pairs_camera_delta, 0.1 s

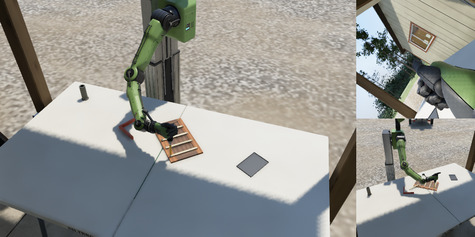R 19 34 1463, 97 -24 5, 19 57 -80, 0, tips 55 100 78, 23 34 63, 5 30 58, -11 29 56. Base. Camera 1197, -1 -76 -65

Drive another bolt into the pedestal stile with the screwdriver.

position x=-1 y=+1 z=+0 rotation rx=-0.2 ry=+0.1 rz=+0.3 thumb thumb_x=+0 thumb_y=+0 thumb_z=+0 index index_x=-1 index_y=+4 index_z=-3 middle middle_x=+0 middle_y=+6 middle_z=-3 ring ring_x=+0 ring_y=+3 ring_z=-5 | base forward=+0 left=+0 turn_left=+0.0
